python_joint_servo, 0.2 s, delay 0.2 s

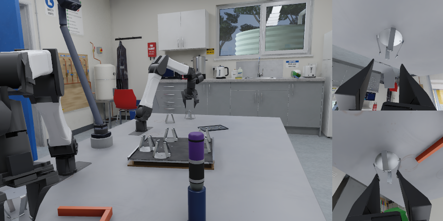R joints -57 38 58 73 82 -33, 300 -673 100, 22 -9 -97, 39 92 0, 43. L joints -58 24 85 52 117 52, 246 691 85, -23 48 -84, -90 -43 1, 60. Camera 672 -941 344, -34 93 -16, 94 34 -3
right.servo_j([-0.996, 0.659, 1.013, 1.273, 1.437, -0.583])
right.gripper.move(0.043)
left.servo_j([-1.019, 0.416, 1.490, 0.905, 2.042, 0.912])
left.gripper.move(0.060)

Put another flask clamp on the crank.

right.servo_j([-0.794, 0.612, 1.042, 1.287, 1.439, -0.546])
right.gripper.move(0.033)
